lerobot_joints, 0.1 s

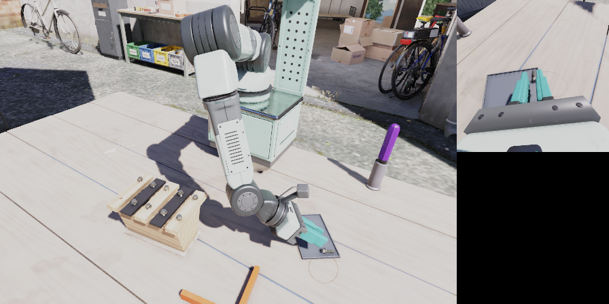R joints -15 68 18 103 66 43 13, 290 346 59, -44 70 -56, 81 58 9, 18. Camera 817 419 596, -71 -45 -53, -55 84 2
{"j1.pos": -14.7, "j2.pos": 68.2, "j3.pos": 18.3, "j4.pos": 103.3, "j5.pos": 65.8, "j6.pos": 42.6, "j7.pos": 12.7, "grip.pos": 19}

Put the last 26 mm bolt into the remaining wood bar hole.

{"j1.pos": -15.3, "j2.pos": 73.0, "j3.pos": 19.5, "j4.pos": 99.2, "j5.pos": 64.7, "j6.pos": 45.2, "j7.pos": 11.6, "grip.pos": 19}
